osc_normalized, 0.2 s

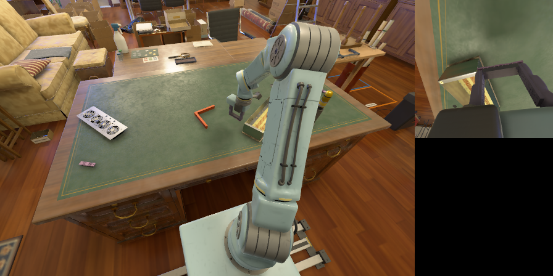R 529 -166 872, -1 0 -100, 88 47 -1, 51. Base. Camera 13 162 1414, 62 -20 -76, -30 -95 0

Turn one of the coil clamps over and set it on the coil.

[-0.061, -0.285, -0.009, 0.006, -0.003, 0.051, -0.17, 0.000, 0.000, 0.000]
